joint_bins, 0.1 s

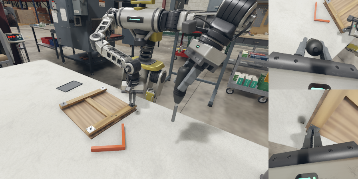R joints 65 -18 -101 63 72 -78 49, 334 159 48, -4 -2 -100, 58 -82 -1, 6. L joints 101 76 -95 82 111 -80 -50, 474 426 305, 24 -35 -91, -82 -57 1, 36. Torso joints 454. Base. Camera 857 522 481, -73 -49 -48, -58 82 4

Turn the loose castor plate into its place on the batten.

128 128 128 128 128 128 128 0 128 128 128 128 128 128 128 58 128 128 128 128
